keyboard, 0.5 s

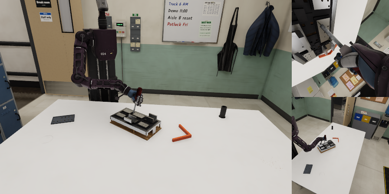R -20 504 1020, 52 24 -82, 70 42 57, 0, tips 31 53 86, 16 28 62, 5 27 63, -7 23 60, -17 22 60. Base. Camera 671, 1 41 91, 100 -2 0

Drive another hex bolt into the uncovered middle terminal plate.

> a20 r8 l10
